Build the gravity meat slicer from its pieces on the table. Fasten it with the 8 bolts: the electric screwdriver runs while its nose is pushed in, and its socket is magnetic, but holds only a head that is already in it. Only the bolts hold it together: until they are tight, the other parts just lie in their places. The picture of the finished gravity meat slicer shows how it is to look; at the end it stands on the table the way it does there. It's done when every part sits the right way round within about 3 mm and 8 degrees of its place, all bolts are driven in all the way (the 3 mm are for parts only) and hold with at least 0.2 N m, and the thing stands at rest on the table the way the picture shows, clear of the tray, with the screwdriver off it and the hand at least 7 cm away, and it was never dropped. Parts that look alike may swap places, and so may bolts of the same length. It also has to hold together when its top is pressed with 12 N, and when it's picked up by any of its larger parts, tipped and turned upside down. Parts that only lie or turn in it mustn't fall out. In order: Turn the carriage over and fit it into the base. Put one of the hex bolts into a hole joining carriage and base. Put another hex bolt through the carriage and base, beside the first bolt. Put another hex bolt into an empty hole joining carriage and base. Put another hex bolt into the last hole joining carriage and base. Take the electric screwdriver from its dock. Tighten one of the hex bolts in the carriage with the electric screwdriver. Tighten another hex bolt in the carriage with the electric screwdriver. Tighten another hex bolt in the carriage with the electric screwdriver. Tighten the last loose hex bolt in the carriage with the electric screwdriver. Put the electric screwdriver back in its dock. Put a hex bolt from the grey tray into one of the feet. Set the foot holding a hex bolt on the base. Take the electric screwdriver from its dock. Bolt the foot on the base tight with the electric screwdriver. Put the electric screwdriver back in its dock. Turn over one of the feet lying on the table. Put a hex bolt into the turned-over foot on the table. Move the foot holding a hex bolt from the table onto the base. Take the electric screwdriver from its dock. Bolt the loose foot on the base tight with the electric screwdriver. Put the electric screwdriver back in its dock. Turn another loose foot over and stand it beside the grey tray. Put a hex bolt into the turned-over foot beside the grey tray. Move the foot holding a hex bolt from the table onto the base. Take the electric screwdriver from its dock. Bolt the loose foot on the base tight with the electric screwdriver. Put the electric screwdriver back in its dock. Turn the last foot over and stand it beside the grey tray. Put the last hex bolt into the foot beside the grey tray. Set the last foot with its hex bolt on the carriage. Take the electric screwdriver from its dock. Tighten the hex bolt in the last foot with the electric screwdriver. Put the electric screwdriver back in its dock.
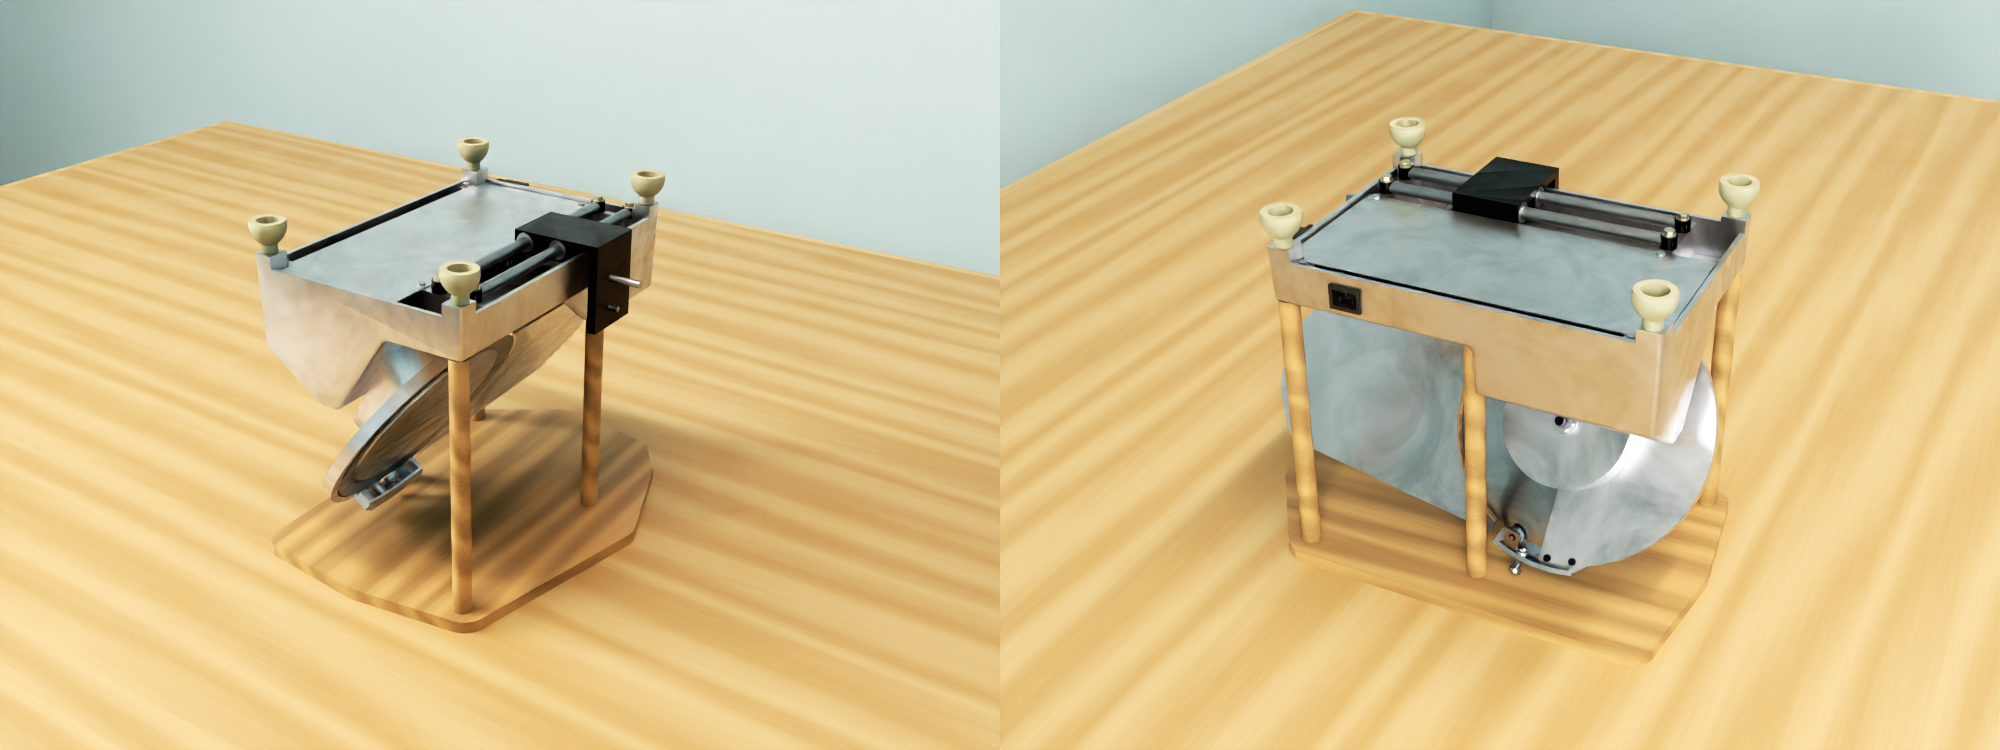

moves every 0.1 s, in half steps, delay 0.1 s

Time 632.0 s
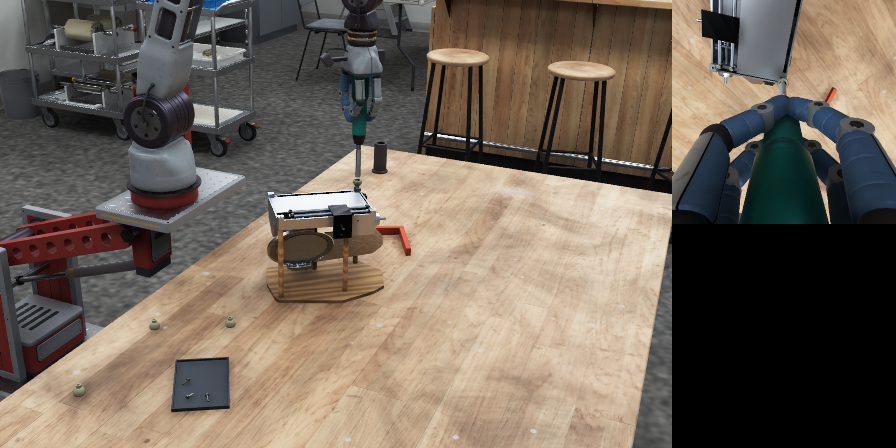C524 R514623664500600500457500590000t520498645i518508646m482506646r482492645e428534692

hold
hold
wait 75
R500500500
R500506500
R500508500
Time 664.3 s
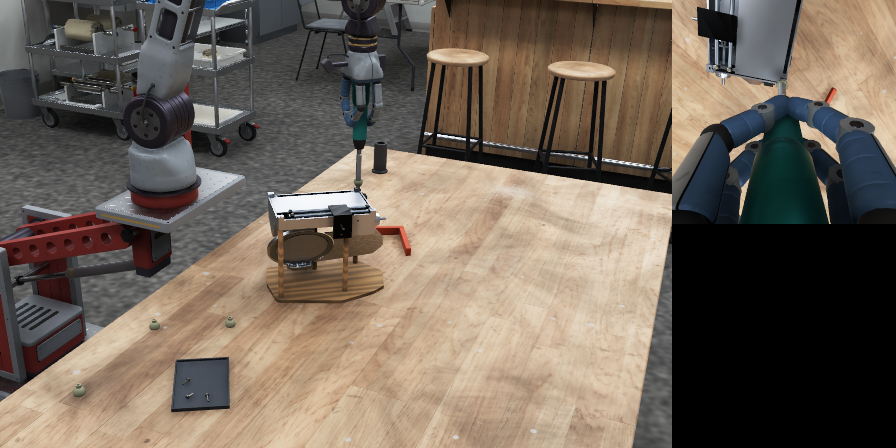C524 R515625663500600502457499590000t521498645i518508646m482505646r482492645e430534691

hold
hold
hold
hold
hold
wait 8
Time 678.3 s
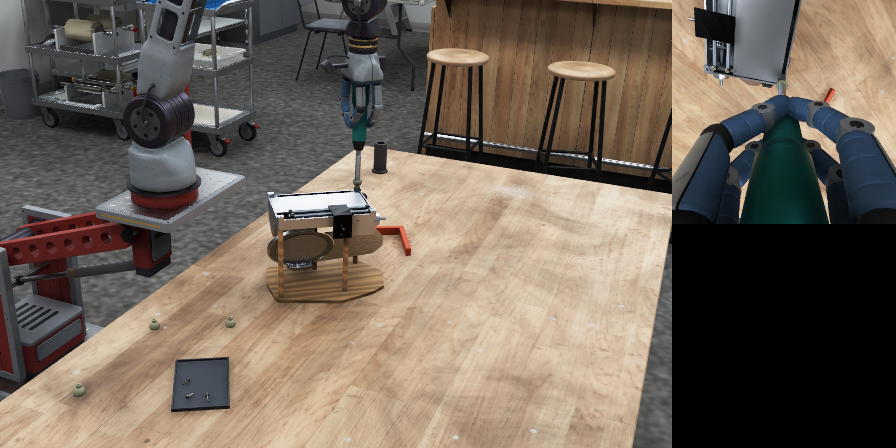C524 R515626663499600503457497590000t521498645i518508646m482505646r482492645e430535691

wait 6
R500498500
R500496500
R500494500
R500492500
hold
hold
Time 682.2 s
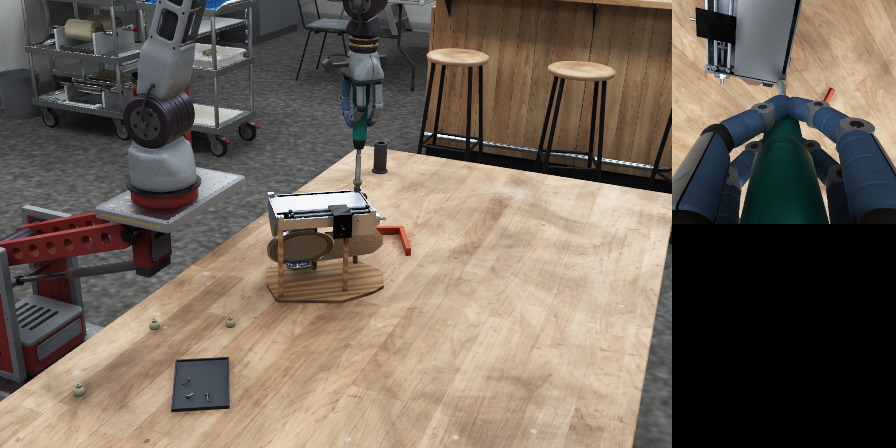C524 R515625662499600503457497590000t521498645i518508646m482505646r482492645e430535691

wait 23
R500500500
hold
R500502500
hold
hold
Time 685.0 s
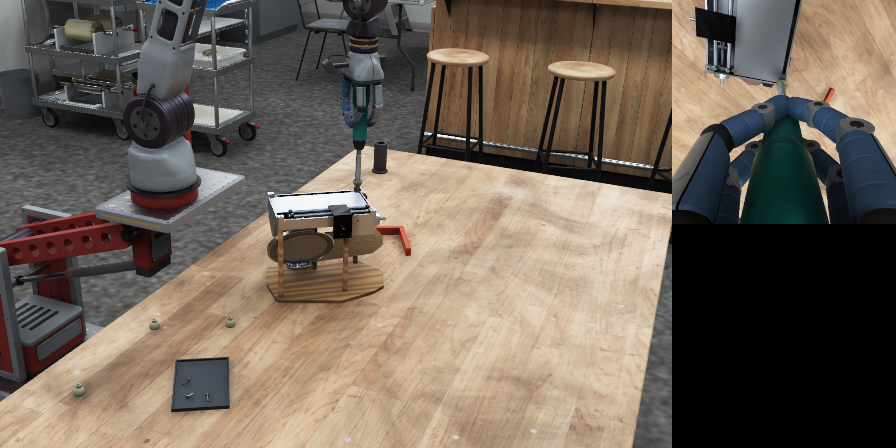C524 R515625662499600503457497590000t521498645i518508646m482505646r482492645e431535691

hold
hold
hold
R498500500
hold
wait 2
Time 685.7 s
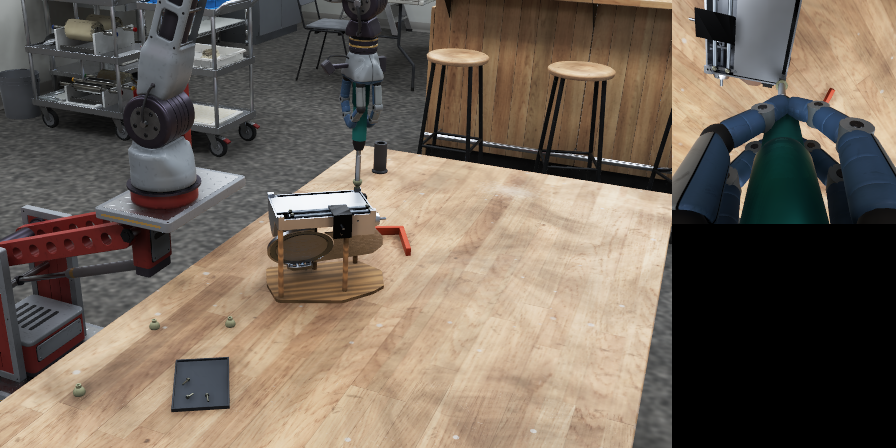C524 R515626662499600503457497590000t521498645i518508646m482505646r482492645e430535691

hold
hold
hold
hold
hold
R500498500
R500496500
R500494500
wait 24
R502498498
R506498496502500502500
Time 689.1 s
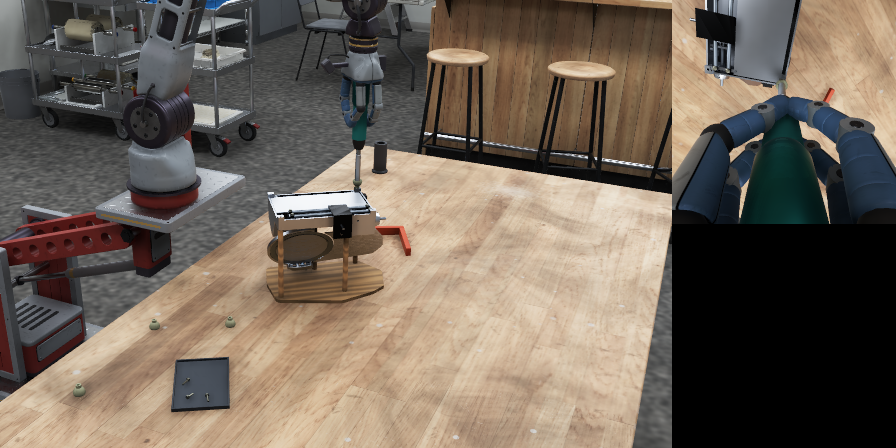C524 R515625662499600503457497590000t521498645i518508646m482505646r482492645e430535691

R506498496
hold
hold
hold
hold
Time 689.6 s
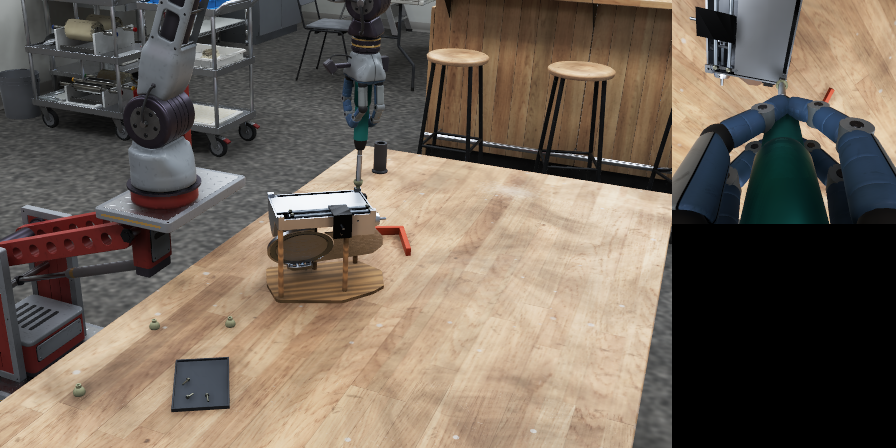C524 R515625662498600504457495590000t521498645i518508646m482505646r482492645e432535690

hold
hold
hold
hold
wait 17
R500500500
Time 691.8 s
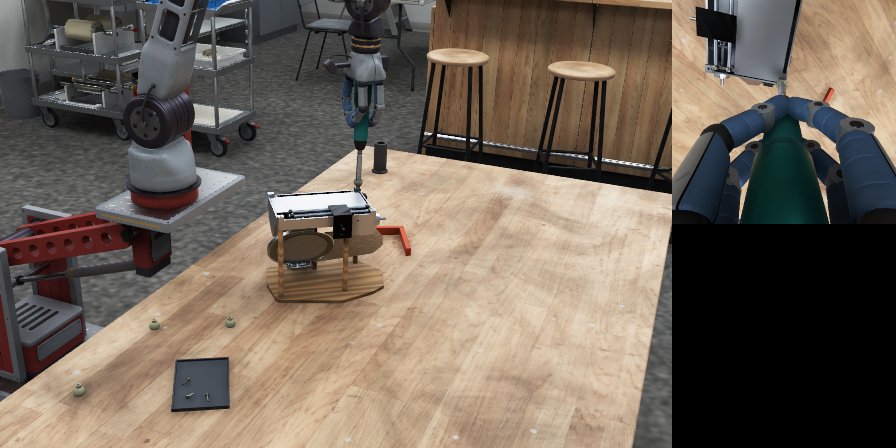C524 R515625662498600504457495590000t521498645i518508646m482505646r482492645e432535690

hold
R500502500
hold
R500500500
hold
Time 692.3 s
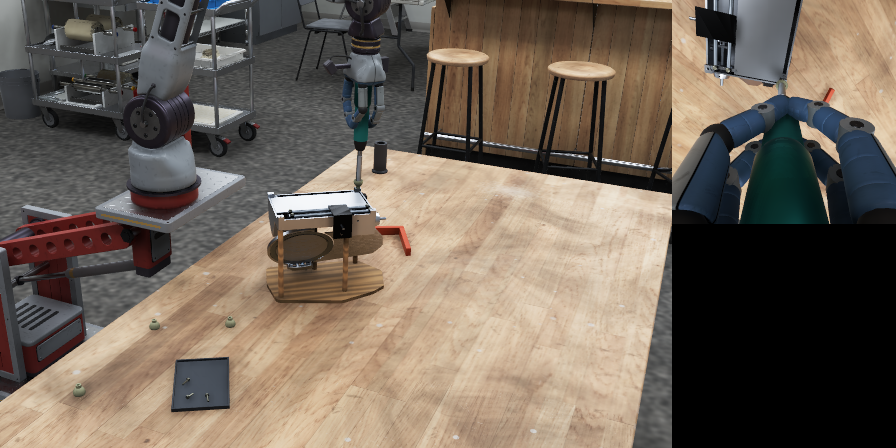C524 R515626662498600504457495590000t521498645i518508646m482505646r482492645e432535690

hold
R500500500
hold
hold
hold
hold
hold
hold
hold
hold
R500498500
hold
R500496500
R500494500
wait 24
R498498502
R496498506498500500500
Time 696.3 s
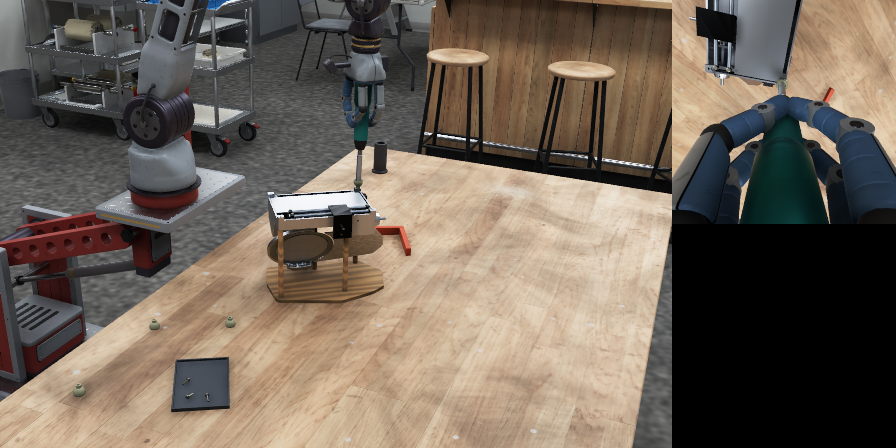C524 R515625662498600504457495590000t521498645i518508646m482505646r482492645e432535690

R495496508
hold
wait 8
R500498500
hold
hold
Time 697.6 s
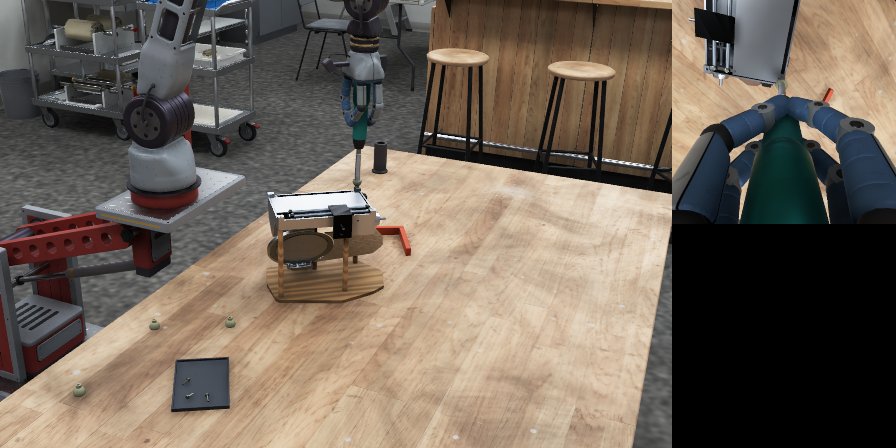C524 R515625663498600503457496590000t521498645i518508646m482505646r482492645e431535691

hold
hold
hold
hold
R500498500
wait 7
R500500500
hold
R500500500
R500500500
hold
R500500500
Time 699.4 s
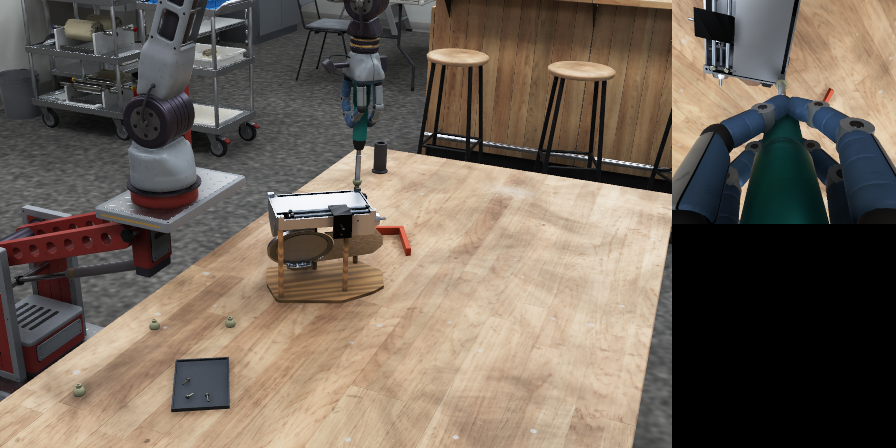C524 R515626663498600503457496590000t521498645i518508646m482505646r482492645e431535691

R498500500
R498502500
hold
hold
R500500500
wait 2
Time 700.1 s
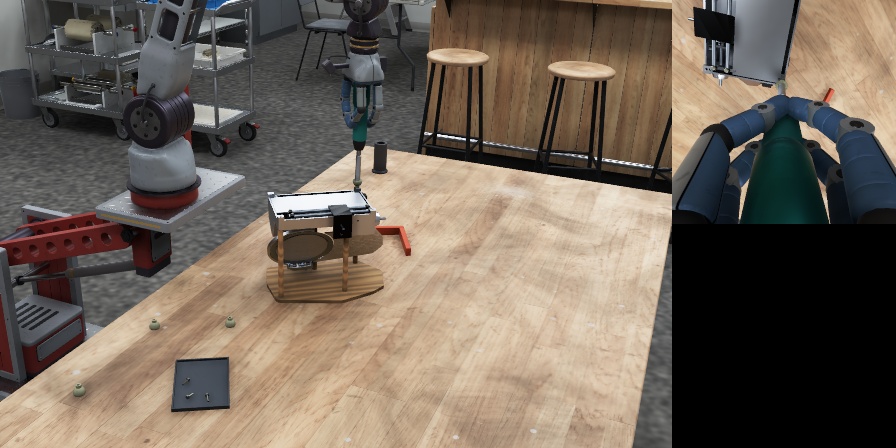C524 R515626663498600503457496590000t521498645i518508646m482505646r482492645e431535691

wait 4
R500502500
R500504500
R500506500
hold
hold
R500506502
hold
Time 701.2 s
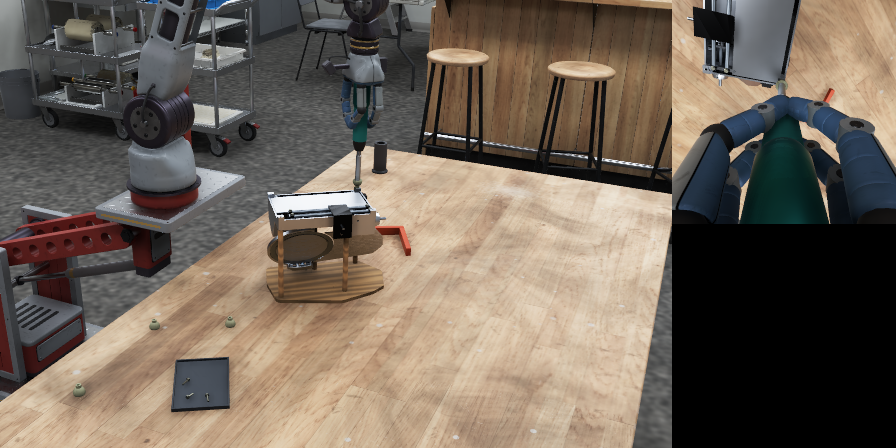C524 R515626663498600503457496590000t521498645i518508646m482505645r482492645e431535691

hold
R500506500
hold
hold
R498506500
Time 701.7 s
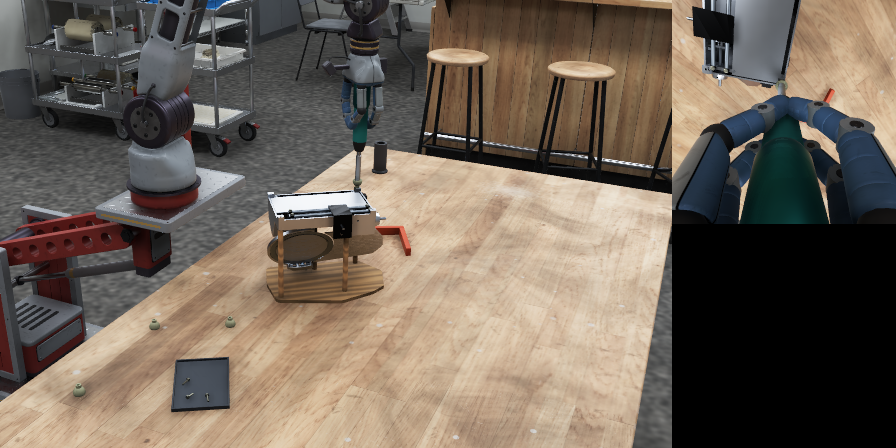C524 R515626663498600503457496590000t521498645i518508646m482505645r482492645e431535691

hold
hold
R500506500
hold
R500508500
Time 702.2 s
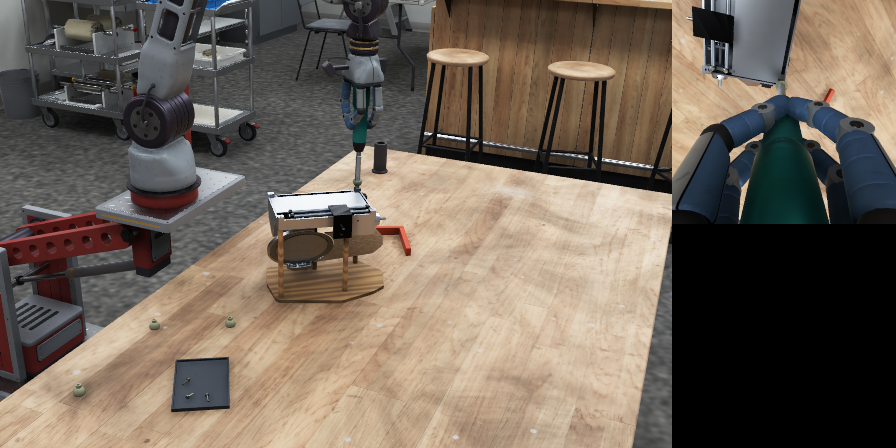C524 R515627663498600503457497590000t521498645i518508646m482505645r482492645e431535691

hold
R500506500
hold
R500506500
hold
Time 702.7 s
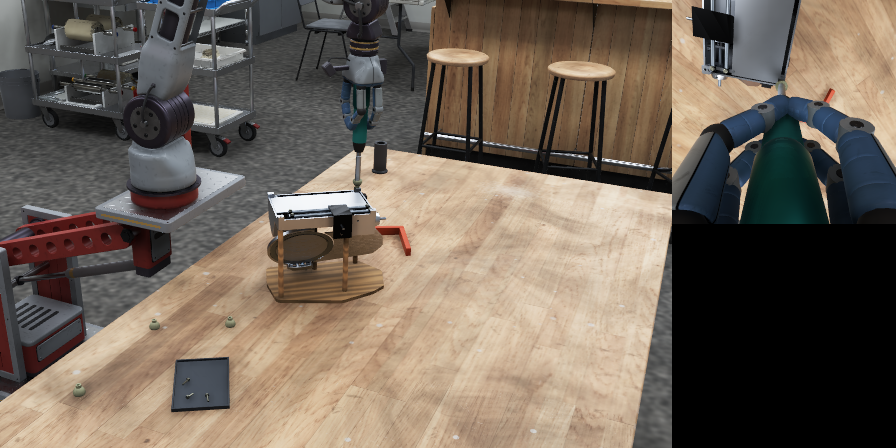C524 R515627663498600503457496590000t521498645i518508646m482505645r482492645e431535691

hold
hold
R500508500
hold
R500506500
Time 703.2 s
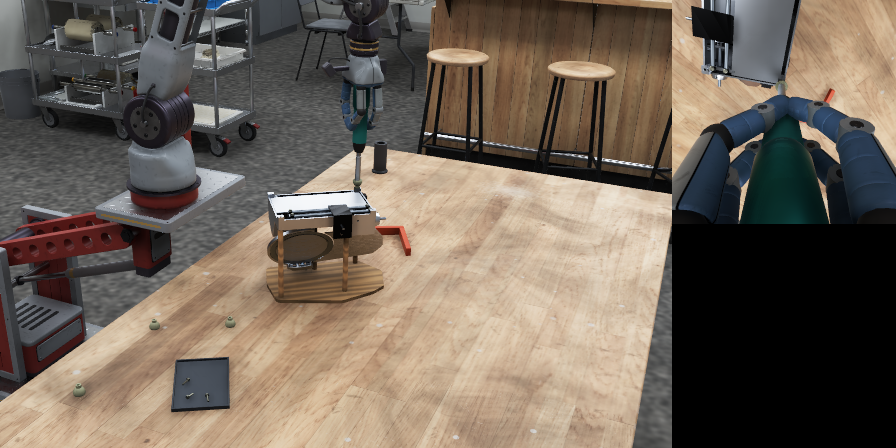C524 R515627663498600503457496590000t521498645i518508646m482505645r482492645e431535691

hold
R500506500
hold
hold
hold
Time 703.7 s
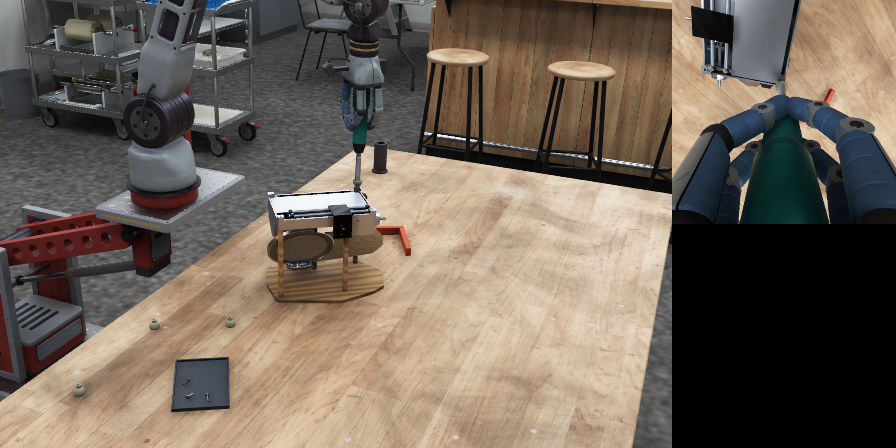C524 R515627663498600503457496590000t521498645i518508646m482505645r482492645e431535691

R500508500
hold
R500506500
hold
R500506500
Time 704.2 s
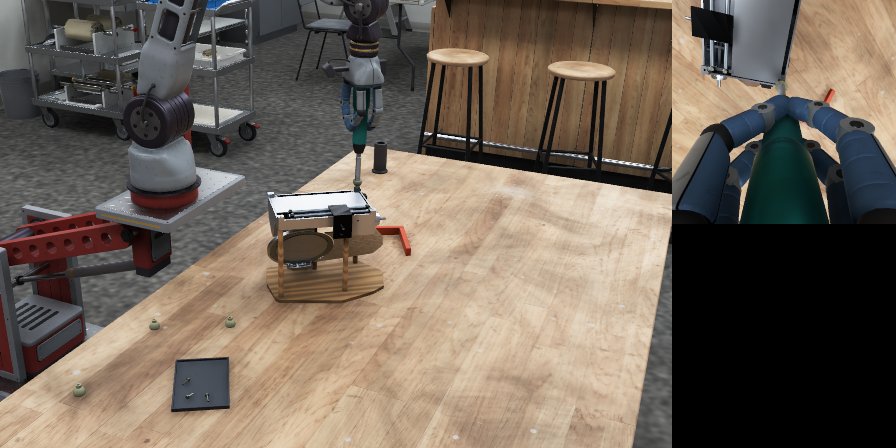C524 R515627663498600503457496590000t521498645i518508646m482505645r482492645e431535691

hold
hold
hold
R500508500
hold
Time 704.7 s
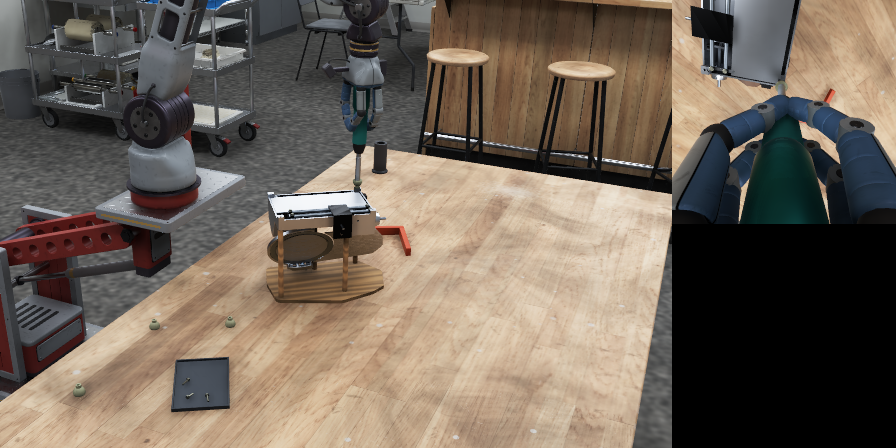C524 R515628663498600503457496590000t521498645i518508646m482505645r482492645e431535691

R500506500
hold
hold
R500506500
hold
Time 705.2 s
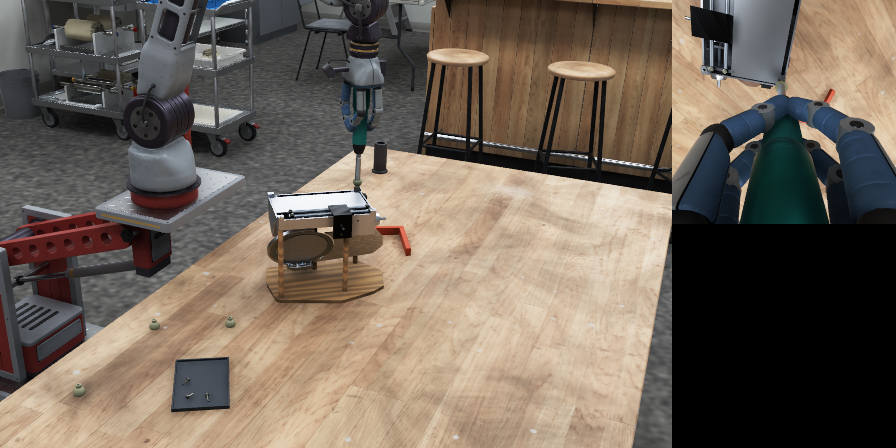C524 R515628663498600503457496590000t521498645i518508646m482505645r482492645e431535691

R500508500
hold
R500506500
hold
hold
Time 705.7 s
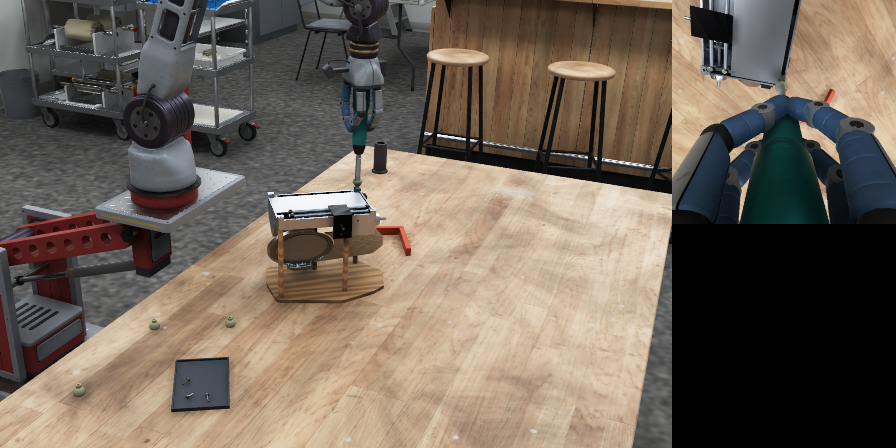C524 R515628663498600503456496590000t521498645i518508645m482505645r482493645e432535691

R500506500
hold
hold
hold
hold
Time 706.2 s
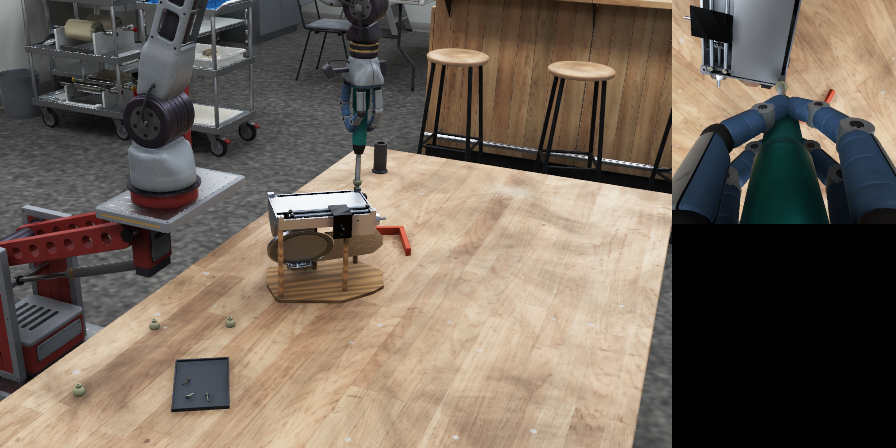C524 R515628663498600503457497590000t521498645i518508646m482505645r482492645e431535691

hold
R500504500
R500502500
R500498500
R500496500
R500494500
